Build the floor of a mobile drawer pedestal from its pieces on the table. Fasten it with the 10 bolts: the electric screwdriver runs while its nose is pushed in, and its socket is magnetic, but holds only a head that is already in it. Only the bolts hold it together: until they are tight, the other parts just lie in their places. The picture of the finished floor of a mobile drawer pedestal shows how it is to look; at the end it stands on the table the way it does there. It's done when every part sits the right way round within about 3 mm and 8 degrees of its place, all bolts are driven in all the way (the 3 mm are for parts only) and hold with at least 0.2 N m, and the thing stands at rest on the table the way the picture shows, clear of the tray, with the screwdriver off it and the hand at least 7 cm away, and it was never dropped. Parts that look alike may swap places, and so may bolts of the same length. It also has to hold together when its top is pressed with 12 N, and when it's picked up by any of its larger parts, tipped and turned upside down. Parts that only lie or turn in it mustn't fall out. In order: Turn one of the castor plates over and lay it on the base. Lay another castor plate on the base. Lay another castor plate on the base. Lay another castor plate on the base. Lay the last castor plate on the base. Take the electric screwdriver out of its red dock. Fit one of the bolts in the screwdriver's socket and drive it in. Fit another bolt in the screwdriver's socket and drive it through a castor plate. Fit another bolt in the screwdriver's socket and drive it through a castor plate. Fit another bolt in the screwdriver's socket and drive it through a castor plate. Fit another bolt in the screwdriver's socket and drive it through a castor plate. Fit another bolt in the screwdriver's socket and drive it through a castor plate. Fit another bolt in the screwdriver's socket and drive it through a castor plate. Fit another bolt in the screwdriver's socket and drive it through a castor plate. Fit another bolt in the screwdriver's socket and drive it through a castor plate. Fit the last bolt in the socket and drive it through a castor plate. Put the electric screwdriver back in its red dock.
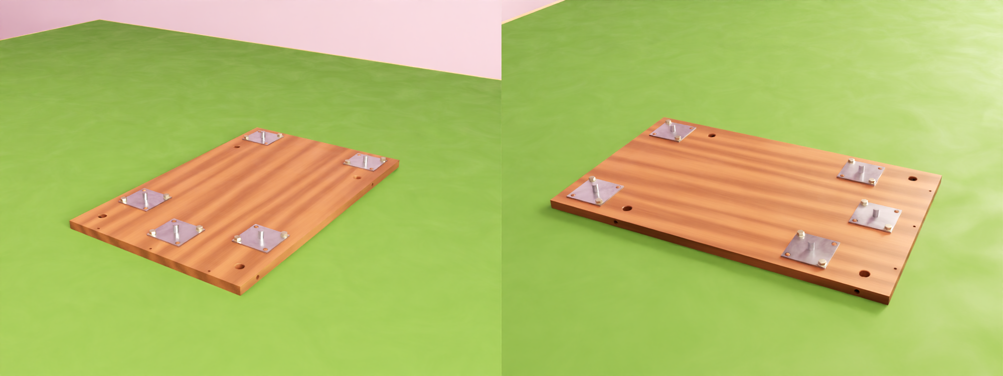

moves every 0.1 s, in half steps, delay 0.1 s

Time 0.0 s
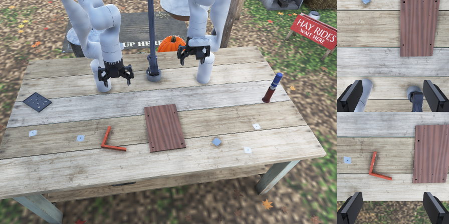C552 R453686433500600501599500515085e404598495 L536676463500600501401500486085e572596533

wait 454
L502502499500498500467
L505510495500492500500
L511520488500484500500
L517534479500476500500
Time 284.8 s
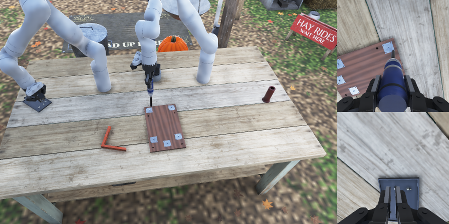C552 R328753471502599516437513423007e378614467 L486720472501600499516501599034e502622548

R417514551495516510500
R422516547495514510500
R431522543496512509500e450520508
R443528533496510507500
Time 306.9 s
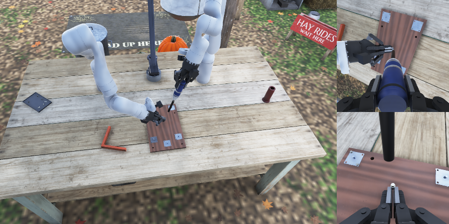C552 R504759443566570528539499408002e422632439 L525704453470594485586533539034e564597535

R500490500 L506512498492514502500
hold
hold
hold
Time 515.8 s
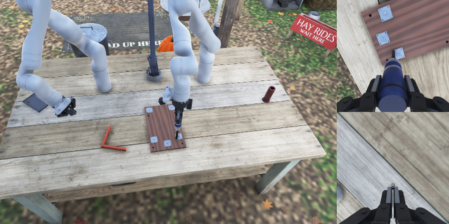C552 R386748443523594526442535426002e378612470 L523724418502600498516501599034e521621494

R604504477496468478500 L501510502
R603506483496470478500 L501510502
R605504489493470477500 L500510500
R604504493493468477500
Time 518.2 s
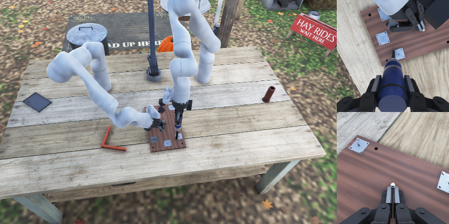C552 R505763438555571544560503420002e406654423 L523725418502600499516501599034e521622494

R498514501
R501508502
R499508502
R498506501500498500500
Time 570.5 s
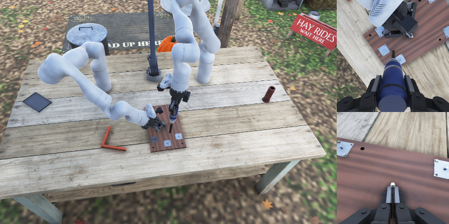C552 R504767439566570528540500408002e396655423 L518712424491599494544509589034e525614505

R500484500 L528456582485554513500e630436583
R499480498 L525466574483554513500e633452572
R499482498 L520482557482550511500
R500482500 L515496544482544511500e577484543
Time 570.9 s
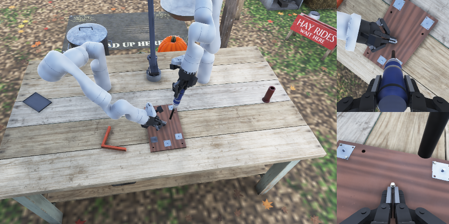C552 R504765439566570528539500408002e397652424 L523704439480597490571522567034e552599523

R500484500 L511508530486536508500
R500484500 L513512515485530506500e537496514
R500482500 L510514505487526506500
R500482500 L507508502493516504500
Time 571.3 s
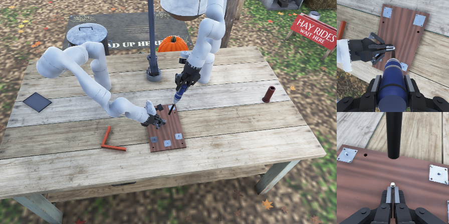C552 R504761439566570528540500408002e396649426 L526704448469594486586534539034e564597529

R500486500
R500492500 L500498500
hold
hold
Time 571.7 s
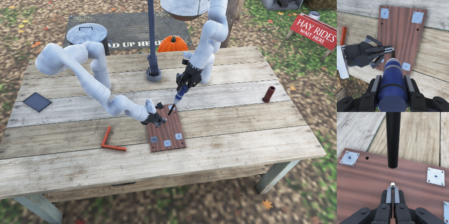C552 R504758439566570528539500408002e396647427 L527706448466593485588537528034e565597530

hold
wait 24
L500500500
L498504499
L495512497
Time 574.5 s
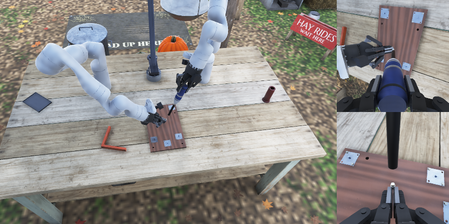C552 R504758439566570528540500408002e396647427 L527706448466593485588537529034e565597529

L493516496
L493516496
L493512498
L496512499
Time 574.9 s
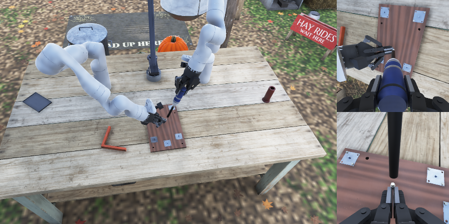C552 R504758439566570528540500408002e396647427 L525710447466593485588537529034e563597527

L496510499
L498508499
R499498498 L498506499
L498506501
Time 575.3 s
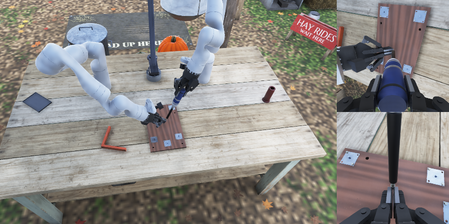C552 R504758439566570528540500408002e396647427 L524712447466593485588537529034e562598525

L498504501
hold
L499500498
L499500498
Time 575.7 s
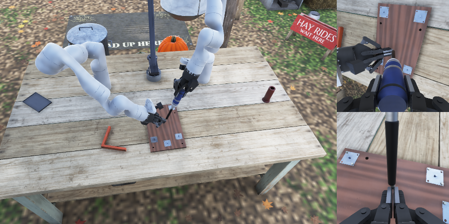C552 R504757438566570528540500408002e396647428 L524713447466593485588537529034e562598525

L498500499
L498500499500496500500
L498502501505484503500
L500500500512470505500
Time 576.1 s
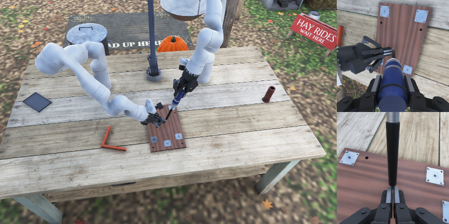C552 R504758438565570528539500408002e396647428 L524713447466593485588537531034e562598524

L500500500517456508500
L498500501519448507500e478502504
L501502502519444509500e467502507
L500502500519444509500e464504506
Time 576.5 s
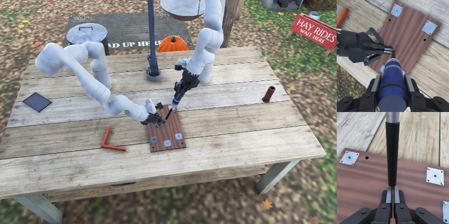C552 R504758439565570528539500408002e396647428 L524713447466593485570535563034e560598525

L498500501519448507500e464504504
L496500501519452507500
L498500499519452507500e475504501
L499498498519450509500
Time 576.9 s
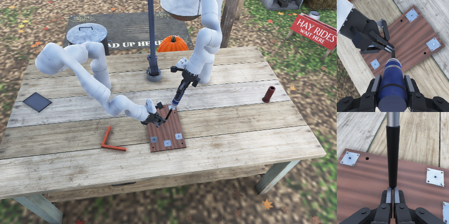C552 R504757439565570528540500408002e396647428 L524714447467593485538528588034e553599527

R500500500 L500498500519450507500
L500498500519450507500
L502500499517454508500
L500498500514462506500
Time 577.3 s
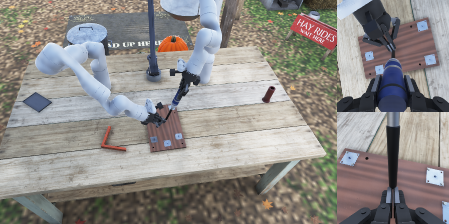C552 R504757439566570528540500408002e396647428 L524714447467593485500516599034e550599527

L498498501507484502500
L498500501498512499500
L498500501491530496500
L500500500486536496500
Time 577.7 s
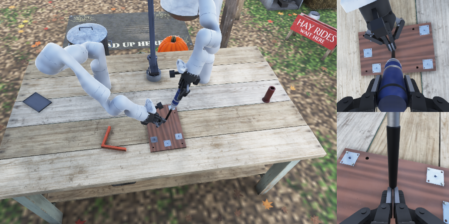C552 R504758439566570528539500408001e396647428 L523714447468594486496514599034e549600526

L500498500491528496500
L502498501496514499500
L500500500
hold
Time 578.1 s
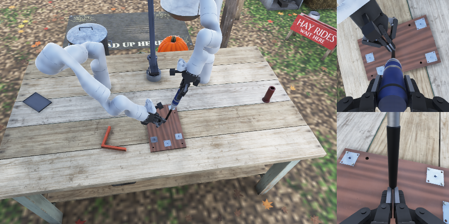C552 R504757439565570528540500408002e396647428 L524714447467593485512520597034e550599526

hold
hold
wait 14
R500500500500500500514
hold
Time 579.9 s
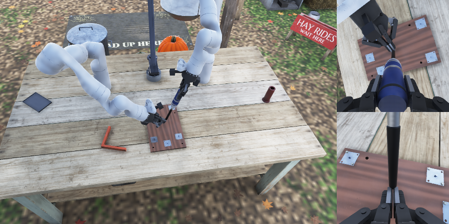C552 R504758439565570528540500408002e396647428 L524714447467593485512520597034e550599526

R498496499 L501494502
R491490496500500500487 L506484500
R483484492 L507474494500500500500
R477480492 L506470477501500498500
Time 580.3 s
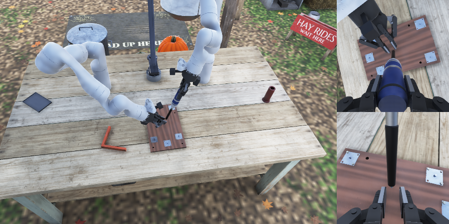C552 R504757438565570528540500408020e395646428 L524713447467593486512519597034e551599527

R474480489 L500474456502500493500
R469484486e477486513 L488488435504500491500e426528446
R468494484 L474502424505500488500
R466506485 L469510421506500484500
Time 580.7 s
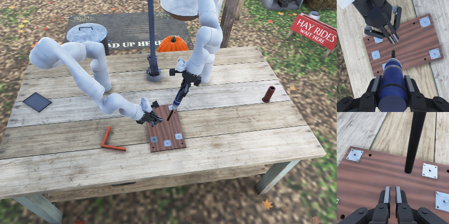C552 R498752436565570528540499408007e391642431 L523708438471595487513517598034e544602521

R472512489 L465514421505500482500
R479512493 L463514421507500481500
R488508495 L463514423507500481500
R493504498 L462518426506500484500
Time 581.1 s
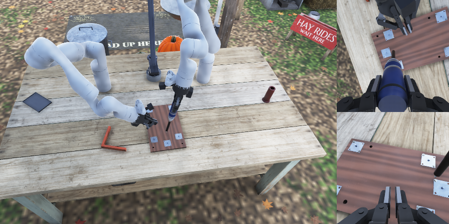C552 R492754434566570528540500408007e386644431 L516711422485599493515510598034e526614504

R498502499 L465524435504500484500
L471528450504500486500
L476528467504500491500
L485524484502500493500
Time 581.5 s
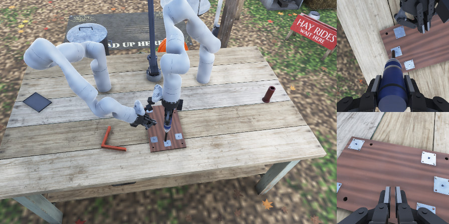C552 R491755433565570528540500408007e385644431 L509716408498600498516503599034e516629488

L494514493501500496500
L497504497
hold
hold
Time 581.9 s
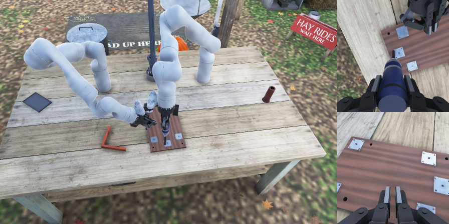C552 R491755433565570528540500408007e385644431 L507720406501600499516501599034e513633485

hold
hold
hold
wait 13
L502500501
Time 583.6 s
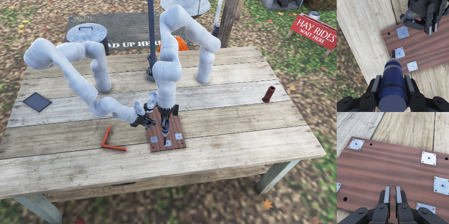C552 R491755433565570528540500408007e385644431 L507720406501600499516501599034e513633485

L503504503
L503506503
L501504504
L501504502
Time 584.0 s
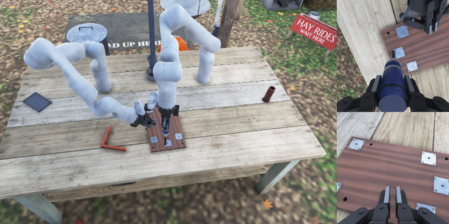C552 R491755433565570528540500408007e385644431 L507721406501600499516501599034e513633485

L500504500
L500504500
L500504500
L500502500
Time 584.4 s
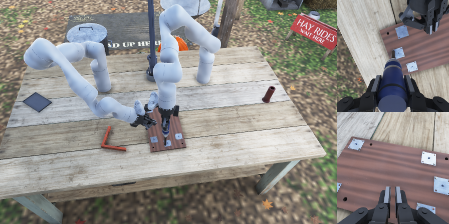C552 R491755433565570528540500408007e385644431 L507722407501600499516501599034e513633485

hold
L500500500
hold
L500500500
L500500500
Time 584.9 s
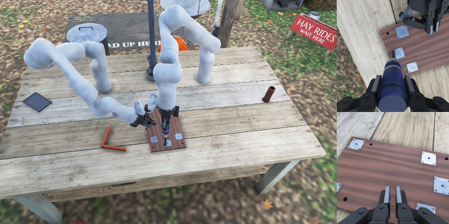C552 R491755433565570528540500408007e385644431 L507723407501600499516501599034e513633485

L500502500
L500502500
L500502500
L500502500
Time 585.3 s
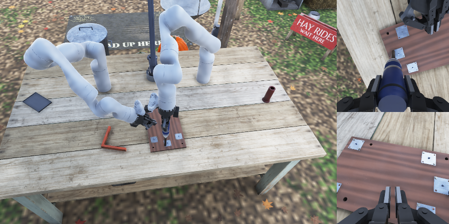C552 R491755433565570528540500408007e385644431 L507724407501600499516501599034e512634485

hold
L500500500
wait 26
R507502504 L500502500
R519506507 L500506500
